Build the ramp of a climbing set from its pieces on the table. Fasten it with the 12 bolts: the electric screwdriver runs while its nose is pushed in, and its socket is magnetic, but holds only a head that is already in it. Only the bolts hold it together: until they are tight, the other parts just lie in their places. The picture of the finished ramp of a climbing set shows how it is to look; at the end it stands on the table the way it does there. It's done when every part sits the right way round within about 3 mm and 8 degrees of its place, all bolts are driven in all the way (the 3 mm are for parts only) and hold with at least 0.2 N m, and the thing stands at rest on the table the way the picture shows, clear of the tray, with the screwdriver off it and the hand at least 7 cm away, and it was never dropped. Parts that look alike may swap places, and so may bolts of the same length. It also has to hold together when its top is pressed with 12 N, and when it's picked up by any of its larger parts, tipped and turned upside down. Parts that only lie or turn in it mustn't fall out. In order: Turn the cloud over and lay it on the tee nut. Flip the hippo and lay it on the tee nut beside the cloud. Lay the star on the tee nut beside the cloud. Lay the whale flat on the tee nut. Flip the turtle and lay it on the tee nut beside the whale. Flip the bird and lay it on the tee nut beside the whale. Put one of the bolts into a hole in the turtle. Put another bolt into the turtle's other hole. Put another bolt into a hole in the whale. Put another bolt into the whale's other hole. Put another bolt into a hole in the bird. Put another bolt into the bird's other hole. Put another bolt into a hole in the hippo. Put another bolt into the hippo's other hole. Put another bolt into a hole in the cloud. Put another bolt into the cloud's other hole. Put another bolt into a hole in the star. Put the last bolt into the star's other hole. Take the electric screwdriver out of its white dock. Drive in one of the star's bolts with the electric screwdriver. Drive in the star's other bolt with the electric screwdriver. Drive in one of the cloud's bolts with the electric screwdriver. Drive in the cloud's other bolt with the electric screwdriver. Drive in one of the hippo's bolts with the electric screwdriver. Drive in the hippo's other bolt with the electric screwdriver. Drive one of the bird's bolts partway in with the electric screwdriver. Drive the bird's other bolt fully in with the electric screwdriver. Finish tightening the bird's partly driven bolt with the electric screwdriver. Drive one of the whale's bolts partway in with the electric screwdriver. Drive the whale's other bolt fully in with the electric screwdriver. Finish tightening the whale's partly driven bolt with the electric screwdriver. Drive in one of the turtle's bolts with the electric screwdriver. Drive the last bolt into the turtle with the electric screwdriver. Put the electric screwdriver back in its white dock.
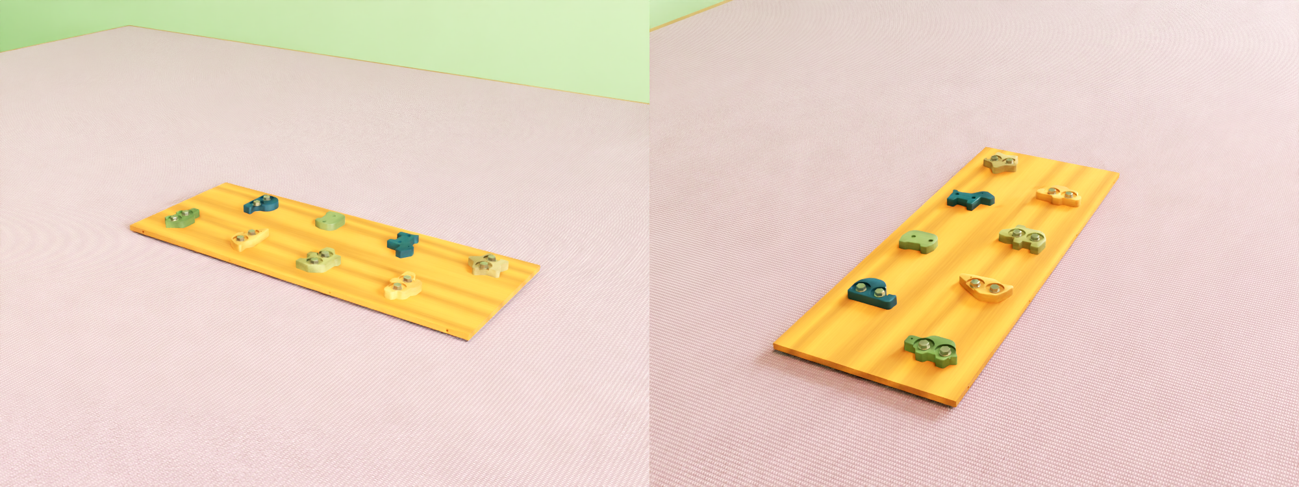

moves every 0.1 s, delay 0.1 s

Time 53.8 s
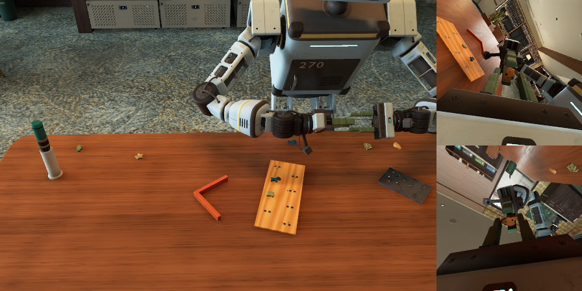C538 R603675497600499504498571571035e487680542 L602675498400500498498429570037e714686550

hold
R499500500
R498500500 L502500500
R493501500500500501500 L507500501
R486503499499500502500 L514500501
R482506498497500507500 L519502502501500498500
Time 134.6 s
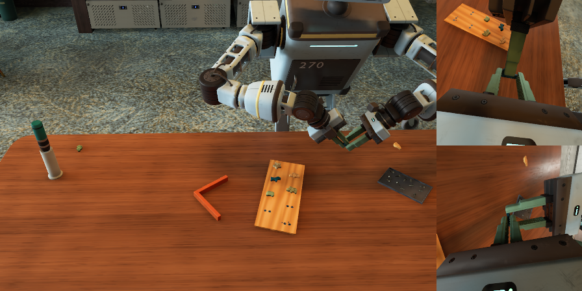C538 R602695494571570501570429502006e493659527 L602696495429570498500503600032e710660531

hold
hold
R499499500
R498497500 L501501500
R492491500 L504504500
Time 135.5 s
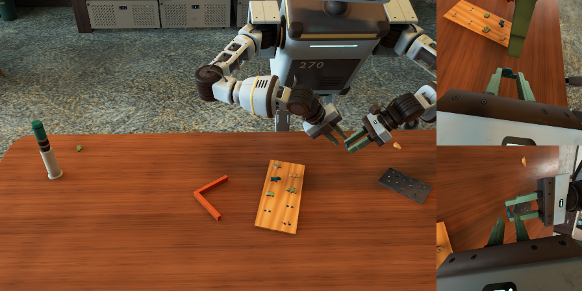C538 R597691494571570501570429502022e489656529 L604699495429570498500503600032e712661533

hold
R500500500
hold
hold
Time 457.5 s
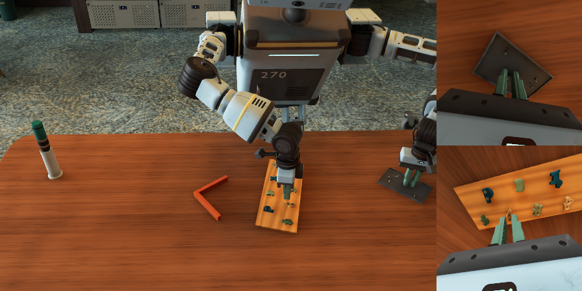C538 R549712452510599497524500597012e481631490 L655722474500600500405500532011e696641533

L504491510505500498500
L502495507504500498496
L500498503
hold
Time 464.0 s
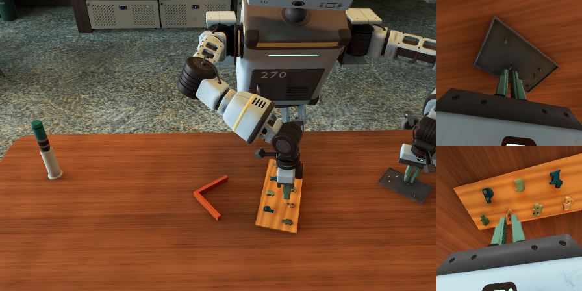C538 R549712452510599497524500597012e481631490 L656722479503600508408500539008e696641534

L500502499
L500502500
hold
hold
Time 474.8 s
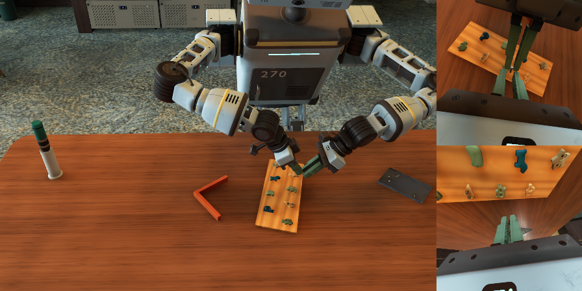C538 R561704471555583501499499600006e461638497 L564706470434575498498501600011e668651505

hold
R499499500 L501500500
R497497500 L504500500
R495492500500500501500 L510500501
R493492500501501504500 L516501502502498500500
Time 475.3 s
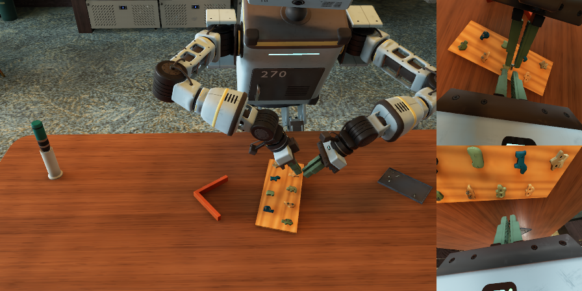C538 R560703471555584501499499600006e460637497 L565706470434575498498501600010e669651506

R493497501502504509500 L520501502504495499500
R494505502502506516500 L522501502508491498504
R496514503503508522500e534477488 L523500503512486497500
R498519504502510525500 L524500503515482496497e512489508
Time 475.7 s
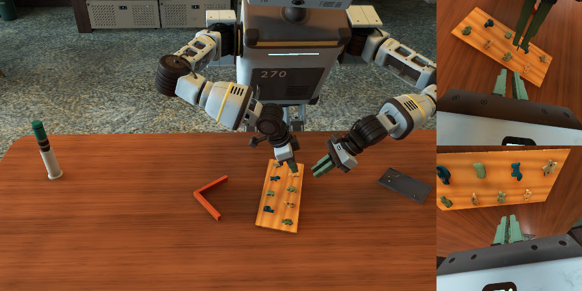C538 R557703471540592501506496600006e463632496 L574706471436577498488492599014e674650510

R499520504501511526500 L523501504516479495500
R499517503500510523500 L522500504516478495500
R499513503500507516500 L522502505516478495500
R500506502500504509500 L522501505516478495500
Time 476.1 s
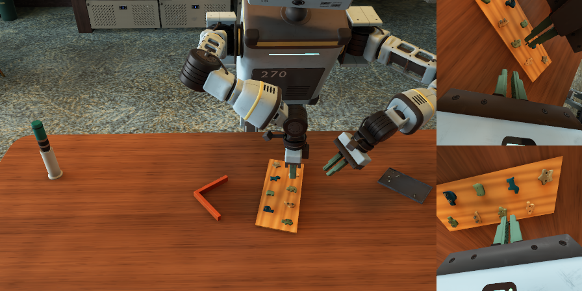C538 R557711473509600500520498598006e483625491 L583707473442581498460474588011e679646513

R500502501500501504500 L521502505515477495500
R500501500500500501500 L521502504515477495500
L521502504514477495500
L522502505514476495500e508491508
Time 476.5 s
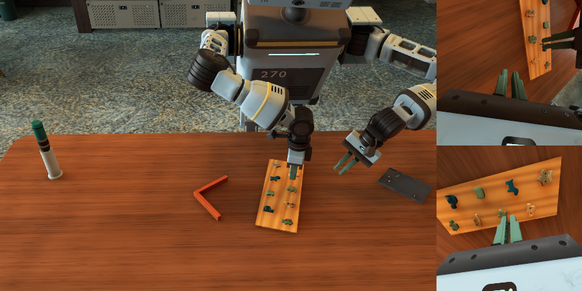C538 R557712473500600500524500597006e489625490 L593707474448586498432460561011e684643517

L522502504513476495500
L522501503513476495500
L521501504512476495500
L521502505512475495500
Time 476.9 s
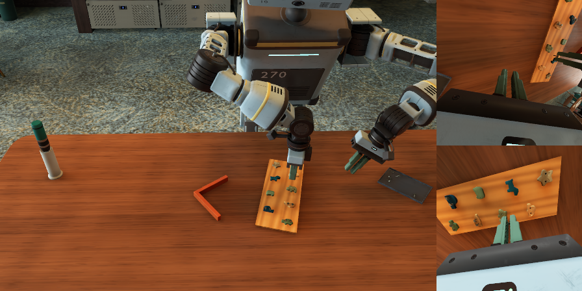C538 R557713473500600500524500597006e488625490 L602708476456590498413457524011e687640521

L521501504511475495500
L522501504511475495500e507493509
L522501505510475495500
L522501505510475495500
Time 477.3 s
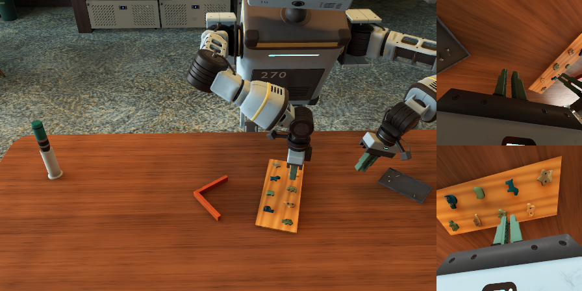C538 R557713473500600500524500597006e488625490 L613709478464593499409465477011e691638525

L523501505509474495500
L523502504509474495500
L523502504508474495500
L523502504508473495500e506495510
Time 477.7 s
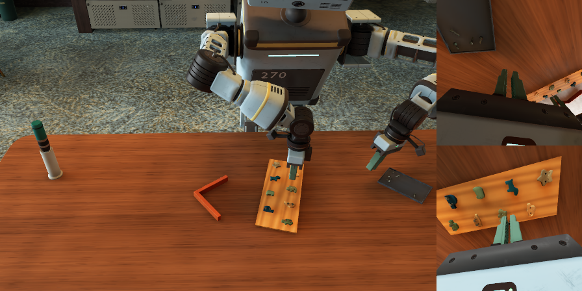C538 R557713473500600500524500597006e488625490 L623709480471596499423476440011e694637530

L522501505507474495500
L521501505506474495500
L522501504506473495500
L522502504506473495500
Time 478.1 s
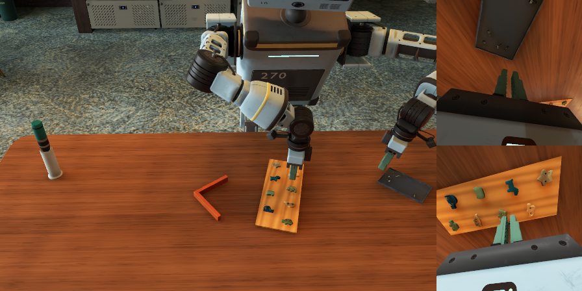C538 R557712473500600500524500597006e488625490 L633710482479598498453488413011e697636535

L522502504505473495500
L521502504504474495500
L521502504504475495500e503497508
L518505503503478496500
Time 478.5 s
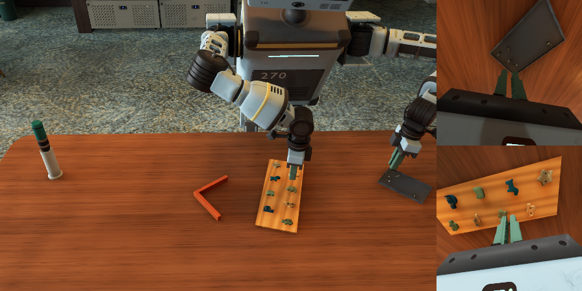C538 R557713473500600500524500597006e488625490 L642711484487599499491497400011e699636539

L513512502502484497500
L508517502501490498500
L503514501
L501510500
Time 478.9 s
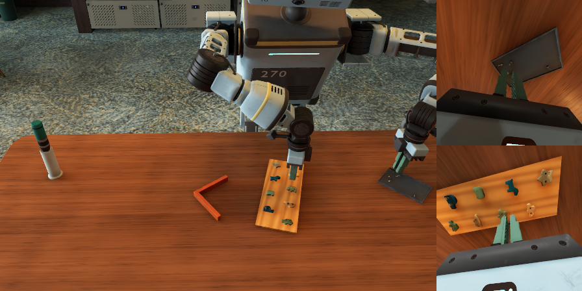C538 R557713473500600500524500597006e489625490 L647715484491600499511500401011e700637541

L500505500
hold
L500500500
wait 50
R500502497 L500503500
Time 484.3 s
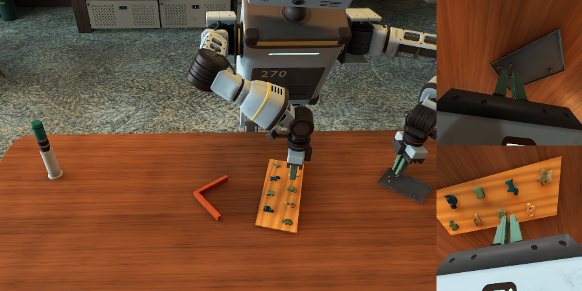C538 R557713473500600500524500597006e489625490 L647718484491600499512500401011e700638541

R500504494 L499506500500499500500
R500507492 L498509500501498500500
R501510490 L498511501
R501511492 L499510501500499500500
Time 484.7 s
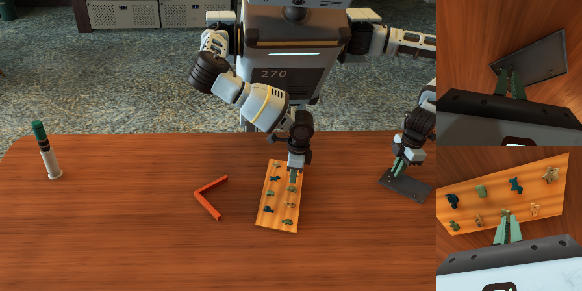C538 R557714471500600500524500597006e489626490 L647720484491600499513500401011e699638540

R501509495 L500507500
R500506497 L500504499
R499504499 L500502500
R500503500
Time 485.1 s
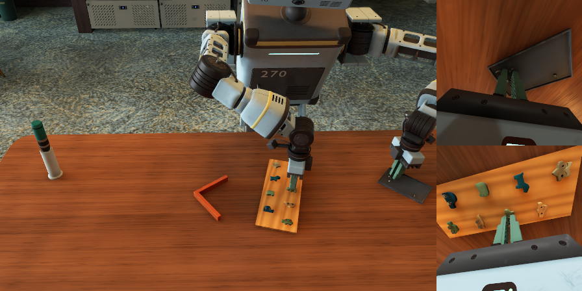C538 R557718468500600500524500597006e490629489 L647723485491600499514500401010e699639539

R500502500
R500501500
R500501500
hold
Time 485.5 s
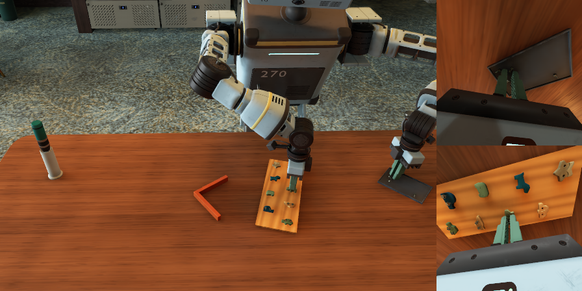C538 R557719468500600500524500597006e490630489 L647723485491600499514500401011e699639539

hold
hold
hold
hold
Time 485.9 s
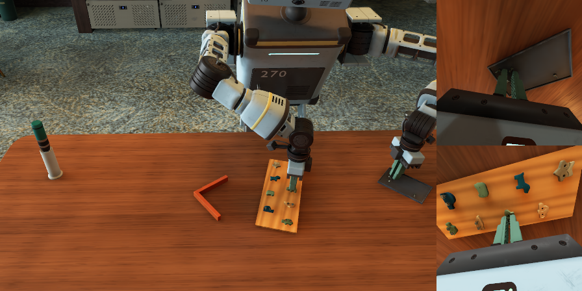C538 R557719468500600500524500597006e491630489 L647723485491600499514500401011e699639539

hold
hold
R500501500
hold
R500502500
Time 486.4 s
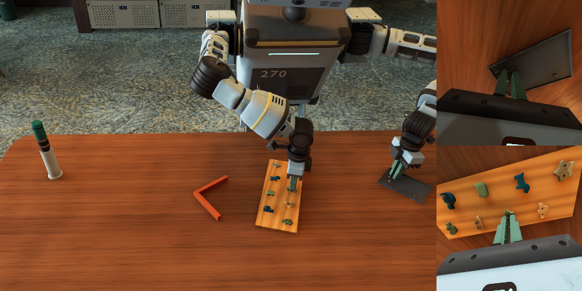C538 R557719468500600500524500597006e491630489 L647723485491600499514500401011e699639539

R500502500
hold
R500501500
hold
hold
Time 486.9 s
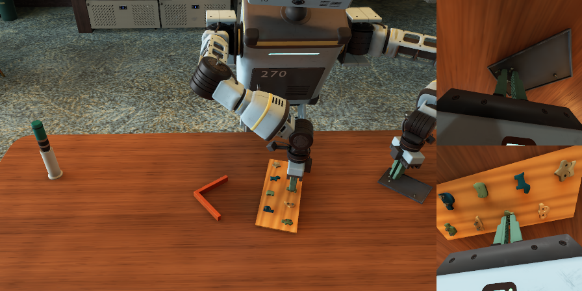C538 R557720469500600500524500597006e491631489 L647723485491600499514500401011e699639539

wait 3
R500500500500500500514 L500501500500500500497
R500500500500500500506
hold
R500500499500500500497 L500501500500500500497
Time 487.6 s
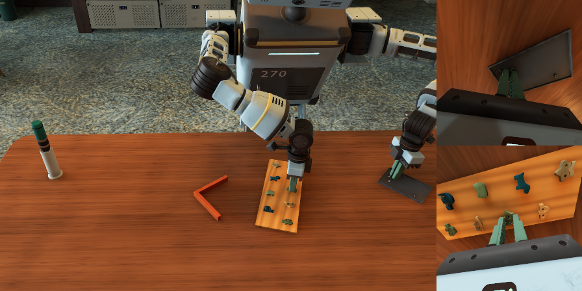C538 R557720469500600500524500597012e491631489 L647723485491600499514500401005e699639539

hold
R500500500
hold
hold
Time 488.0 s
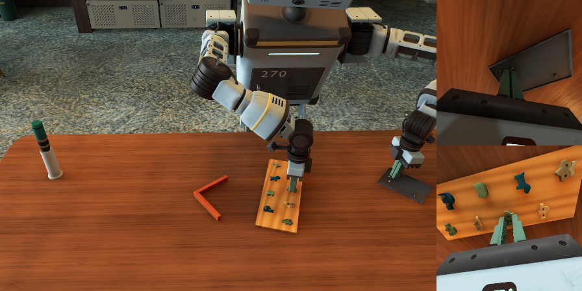C538 R557720468500600500524500597015e491631489 L647723485491600499514500401002e699639539

L500501500500500500507
R501500500500500500503
R501499500
R501497500500500500497
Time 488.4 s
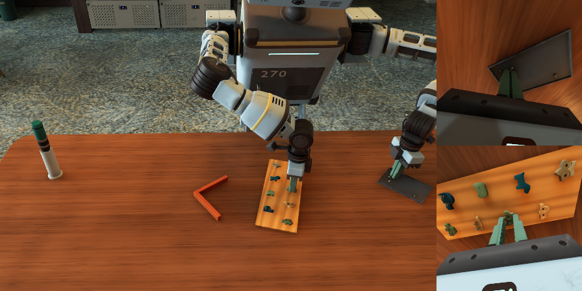C538 R557720469500600500524500597018e491631489 L647723485491600499514500401002e699639539

R500495499
R499495499500500500497
R499496500
hold
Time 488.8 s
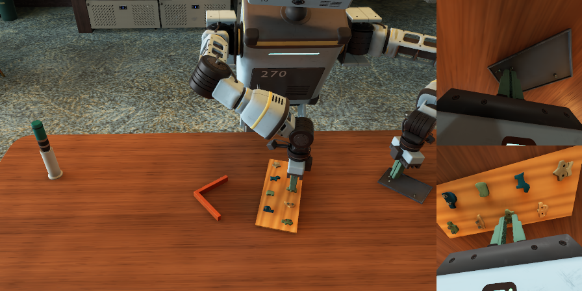C538 R557718468500600500524500597014e490630489 L647723485491600499514500401002e699639539

hold
hold
R501500500500500500503
hold
R500500500500500500497
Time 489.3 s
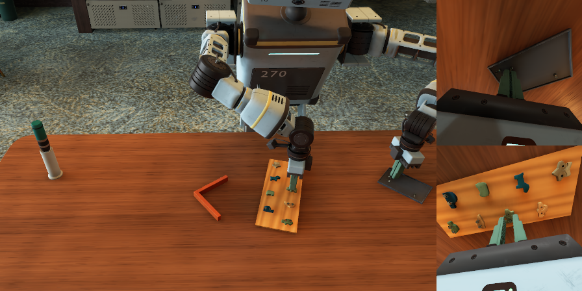C538 R557718468500600500524500597017e490629489 L647723485491600499514500401002e699639539

hold
hold
L500501500500500500490
R501497500 L501498500
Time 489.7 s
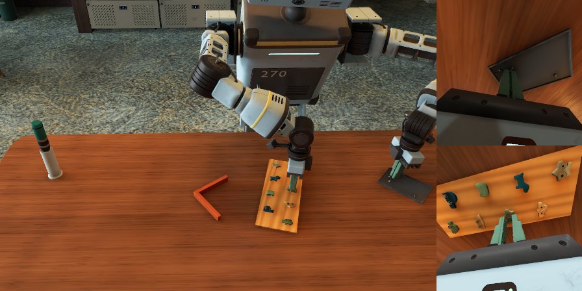C538 R557718468500600500524500597014e490629489 L647723485491600499514500401002e699639539

R501492500 L501494500
R501486500 L498487499500502501500
R500483500500499499503 L495482499500505501500
R498486500500499497500 L491484498499511502500
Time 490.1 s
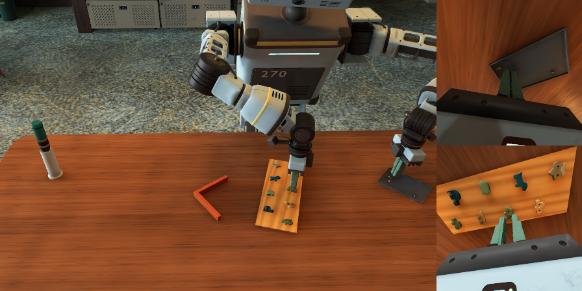C538 R557714468501600500524500597014e490627489 L646719484491600499512500401002e699639540

R497490500500498496496 L486489497498518503500e498494495
R497494500501498496500 L481494496497523504500
R498496500501498496500 L479497496496526505500
R498497501500498495500 L479498496496527505500
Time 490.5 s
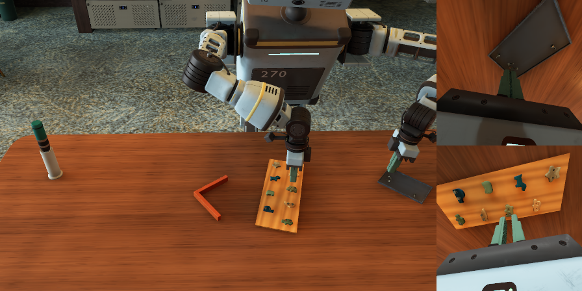C538 R556709468506600500521499598012e485626490 L640715483486599499483496401002e698637538

R498497501500498495500 L479497495495527505500
R497497500500498495500 L479496495494527505500
R498496501500498495500 L479497495494527505500e495498490
R498496501500498495500e488499503 L478498495493527505500
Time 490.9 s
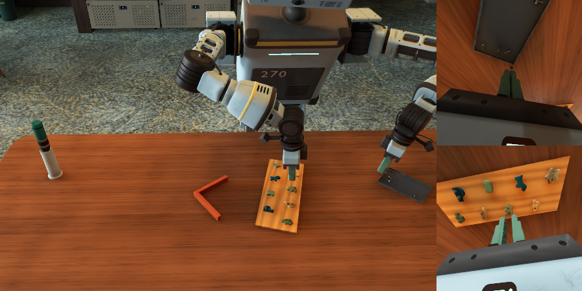C538 R555708469514599500518497598012e480626491 L630714481478597499446486417002e696637534

R497496501500498495500 L479497496493526505500
R497496501499498495500 L478497496492526505500
R497498502500498496500 L478499496492526505500
R498495500500498495500 L478497495491526505500
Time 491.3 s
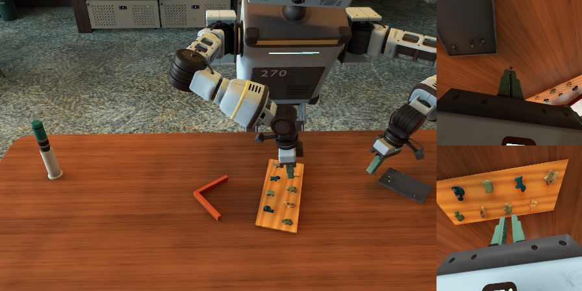C538 R554706469521598500514497599012e474626493 L621713480470595499419474447002e693637529

R498495500500498495500 L479497495490526505500
R498495500499497495500 L479498496490526505500
R498496501499498495500 L478497495490526505500
R497497501500498495500 L478497495489525505500
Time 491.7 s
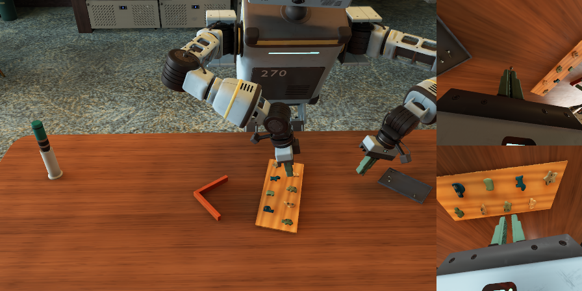C538 R553704469528596500511497599012e469627494 L611712478462593498408462486002e690639525

R497496501500498495500 L478496496488525505500
R498496500500498495500 L478496497488525505500
R497496500499498496500 L479497497488525505500
R497497500499498496500 L478498496487524505500e493503490
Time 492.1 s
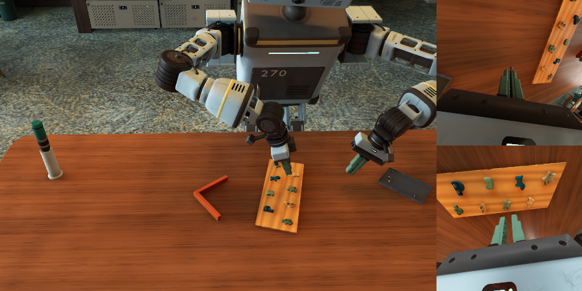C538 R552703470535594501508497600012e464628496 L602710476455589498414457528002e687641521

R497496500499498495500e489503504 L478497495486524505500
R497495501500498495500 L478496496486524505500
R498493501499498495500 L479495496486523505500e491503492
R499496501499498495500 L479497495485523505500
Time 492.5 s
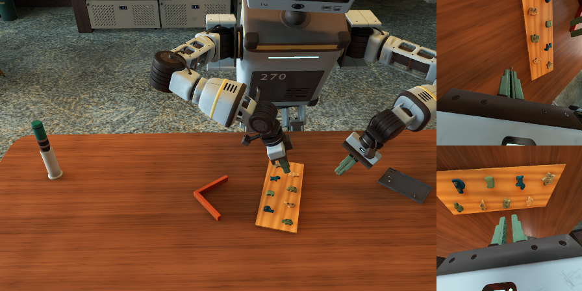C538 R551700470541591500504498600012e460630498 L592709474448585498435461565002e684644517

R498497500499498495500 L478498496485523505500
R497498501500498495500 L478499497485523505500
R498495500499498495500 L479496496484522505500
R498495501499498496500 L479497496483521505500
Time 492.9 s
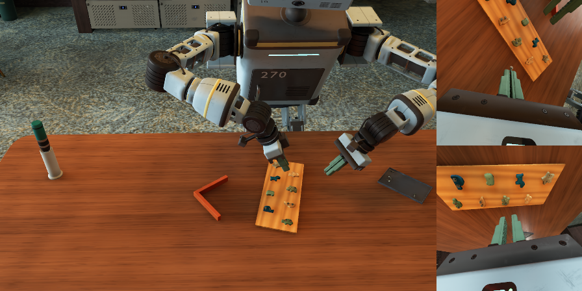C538 R550699470547588501501499600012e456631500 L584708473442581499460473588002e680646513

R499495501499498496500 L479497496483521505500
R503498500500498496500 L478498497486518504500
R508501500500499496500 L478499497489513503500
R514504501 L479499497493507502500e487500489
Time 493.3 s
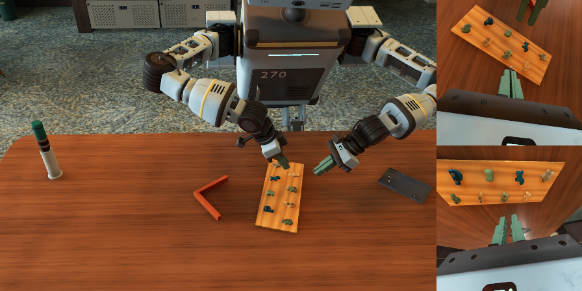C538 R550697470553585501498500600012e453632501 L573706471435576499493496600002e675650510

R519507501 L480499498497503501500
R517507501 L484499499
R512504500 L489499499
R506502500 L494500500
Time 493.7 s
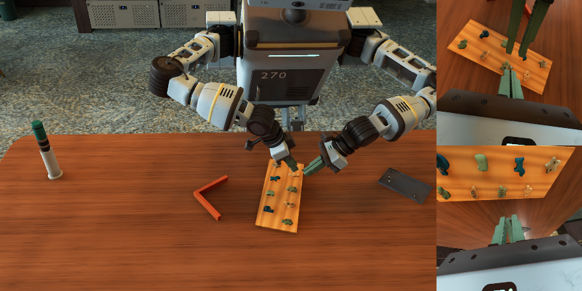C538 R557700471554584501498500600012e458634498 L565706471434575499498500600002e670650506

hold
hold
L500500500
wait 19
R501502500
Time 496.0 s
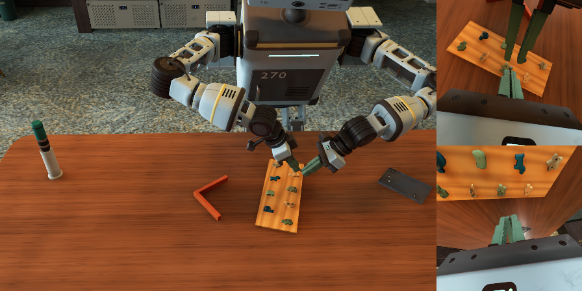C538 R558700471554584501498500600012e459635498 L564706471434575499498500600002e668650505

R502505500
R504507500500500499500
R505507500
R504506500
